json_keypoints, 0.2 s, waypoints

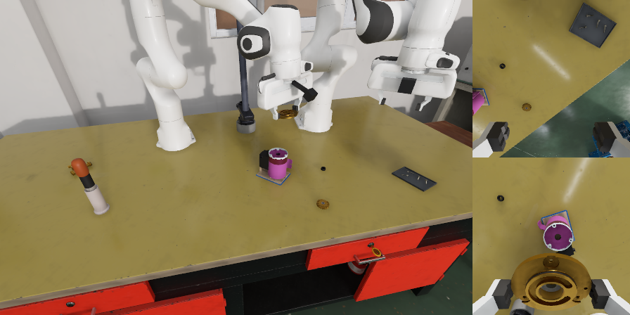R 415 45 266, 8 8 -99, 42 -91 -4, 71. L 502 367 290, 0 0 -100, 73 69 0, 80. Camera 1067 -222 563, -82 12 -56, 18 98 -4
{"right": {"points": [405.5, 35.4, 385.6, 396.1, 86.1, 268.1, 434.5, 3.8, 264.7]}, "left": {"points": [501.9, 367.3, 410.3, 538.7, 401.7, 290.5, 466.2, 332.9, 290.1]}}

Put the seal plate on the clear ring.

{"right": {"points": [406.1, 38.2, 380.9, 394.9, 82.3, 262.7, 432.9, 10.6, 260.2]}, "left": {"points": [501.9, 367.4, 410.4, 538.8, 401.7, 290.5, 466.2, 332.9, 290.2]}}
